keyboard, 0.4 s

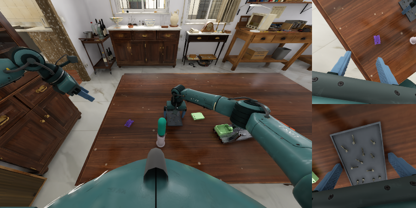R 121 557 443, 0 100 0, -100 0 0, 109. L -315 312 369, 29 91 30, 70 1 -71, 60. Base. Head 0 45. Camera 571, 0 71 71, 100 0 0

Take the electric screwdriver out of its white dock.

R> r5 w1
